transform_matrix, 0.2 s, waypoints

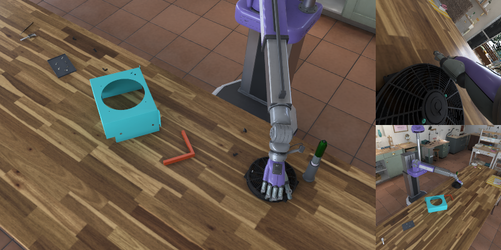R 759 471 18, 4 -4 -100, 87 49 1, 0, tips 64 95 80, 24 92 109, 4 94 116, -14 90 111, -33 77 96. Base. Camera 1576 658 1344, -51 -37 -77, -59 81 0
matrix: -0.486 0.873 0.036 0.759 0.872 0.487 -0.043 0.471 -0.056 0.011 -0.998 0.018; gripper: 0.000; thumb: 0.064 0.095 0.080; index: 0.024 0.092 0.109; middle: 0.004 0.094 0.116; ring: -0.014 0.090 0.111; little: -0.033 0.077 0.096
base: 0.000 0.000 0.000

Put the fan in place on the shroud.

matrix: -0.423 0.906 0.023 0.742 0.904 0.424 -0.053 0.454 -0.058 -0.001 -0.998 0.017; index: 0.023 0.088 0.110; middle: 0.005 0.092 0.116; ring: -0.014 0.086 0.111; little: -0.032 0.077 0.096
